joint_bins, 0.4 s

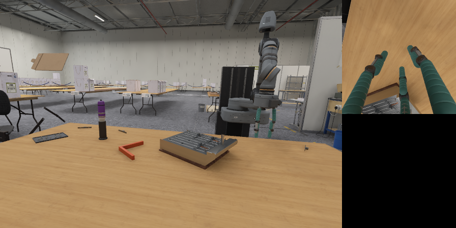R joints -42 54 8 131 -13 47 -8, 425 49 842, 0 -1 -100, 29 96 -1, 62. Torso joints 634. Base. Camera 1293 -252 1086, -96 -19 -19, -19 98 2

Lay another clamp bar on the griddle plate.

85 115 134 130 130 120 202 124 128 128 128 128
